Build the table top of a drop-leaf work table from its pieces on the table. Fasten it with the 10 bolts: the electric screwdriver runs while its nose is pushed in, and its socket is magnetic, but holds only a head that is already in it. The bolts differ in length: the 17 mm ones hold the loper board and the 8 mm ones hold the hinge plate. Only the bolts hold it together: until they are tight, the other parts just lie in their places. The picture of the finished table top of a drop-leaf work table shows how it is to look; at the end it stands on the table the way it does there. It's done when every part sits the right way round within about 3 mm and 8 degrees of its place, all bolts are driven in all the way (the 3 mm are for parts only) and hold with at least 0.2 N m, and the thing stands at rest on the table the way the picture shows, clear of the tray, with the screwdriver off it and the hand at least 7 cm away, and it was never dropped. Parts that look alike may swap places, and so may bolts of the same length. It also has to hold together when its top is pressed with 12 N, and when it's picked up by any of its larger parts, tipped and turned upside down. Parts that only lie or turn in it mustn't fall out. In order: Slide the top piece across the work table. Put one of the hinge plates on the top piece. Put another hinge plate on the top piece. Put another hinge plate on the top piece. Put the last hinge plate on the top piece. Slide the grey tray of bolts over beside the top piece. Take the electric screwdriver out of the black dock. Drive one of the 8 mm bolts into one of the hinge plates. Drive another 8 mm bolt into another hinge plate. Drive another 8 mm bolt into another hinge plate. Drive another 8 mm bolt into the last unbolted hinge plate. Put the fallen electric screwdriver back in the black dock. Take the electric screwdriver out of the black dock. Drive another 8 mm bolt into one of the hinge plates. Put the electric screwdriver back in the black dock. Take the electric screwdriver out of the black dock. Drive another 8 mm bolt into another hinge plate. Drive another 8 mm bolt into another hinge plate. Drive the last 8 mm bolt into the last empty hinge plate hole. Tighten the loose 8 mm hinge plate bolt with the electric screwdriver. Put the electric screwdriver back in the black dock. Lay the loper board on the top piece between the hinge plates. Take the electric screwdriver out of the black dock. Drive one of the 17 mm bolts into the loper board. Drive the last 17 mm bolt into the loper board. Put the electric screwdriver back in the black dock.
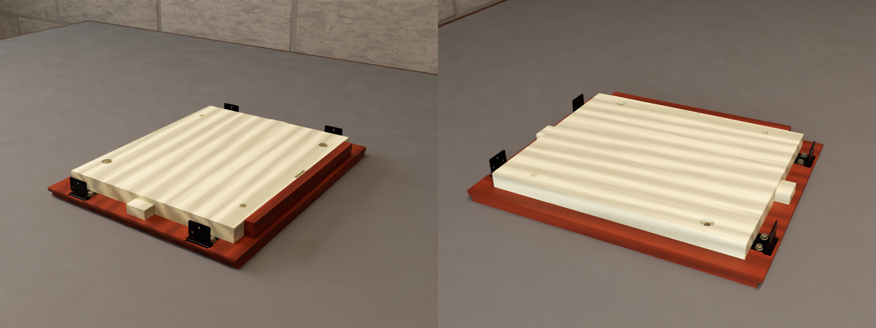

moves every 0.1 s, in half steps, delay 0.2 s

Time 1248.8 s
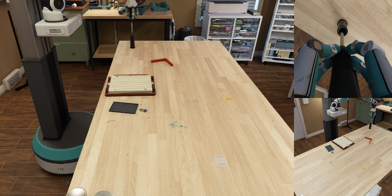C531 R469622782501600499470499405025t500478646i519493646m512516646r488517646l479493646e405530707

R498498440500476500500
R497502423500468500500
R496502413500464500500
R495502403500460500500
R496502398500456500500
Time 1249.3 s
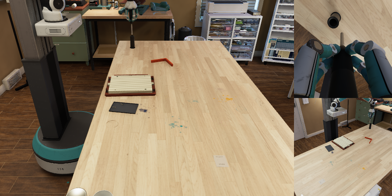C531 R469623769501600500489500401025t500478646i519493646m512516646r488517646l479493646e404521701

R496504395500454500500i468510477
R497504394498456501500
R496504392498456501500
R496504395500454500500
R496502395500454500500
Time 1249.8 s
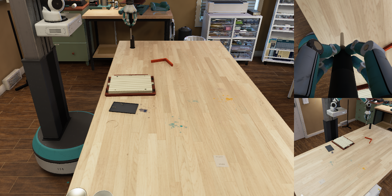C531 R468625741501600500530500405025t500478646i519493646m512516646r488517646l479493646e403507687

R496502395499456498500
R496504395497456500500
R497504396498454501500
R497504396500454500500m477469469r522468469
R496506395500456500500t500527482
